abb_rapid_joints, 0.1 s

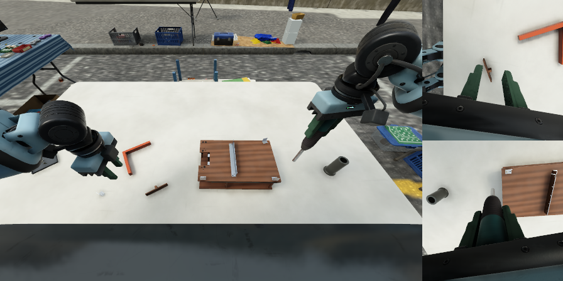R joints 108 59 -76 115 -86 102 48, 431 -292 299, 1 -1 -100, -14 99 -1, 32. L joints 90 68 -77 128 81 -90 -31, 375 301 183, 0 0 -100, 100 0 0, 33. Torso joints 461. Base. Camera 155 0 612, 62 0 -78, 0 -100 0
T_ROB_R: MoveAbsJ [108.0,59.2,-75.7,115.3,-85.5,102.2,48.4], vmax, fine, tool0;
T_ROB_R: g_MoveTo 32.4;
T_ROB_L: MoveAbsJ [90.1,67.7,-77.2,127.6,80.9,-90.0,-30.7], vmax, fine, tool0;
T_ROB_L: g_MoveTo 33.5;
Set_torso [461.2];
Set_base [0.0,0.0,0.0];

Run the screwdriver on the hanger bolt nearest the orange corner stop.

T_ROB_R: MoveAbsJ [108.6,52.5,-76.4,117.2,-84.9,102.0,58.5], vmax, fine, tool0;
T_ROB_R: g_MoveTo 0.0;
T_ROB_L: MoveAbsJ [90.0,67.8,-77.2,127.6,80.8,-89.9,-30.8], vmax, fine, tool0;
Set_base [0.0,0.2,0.0];
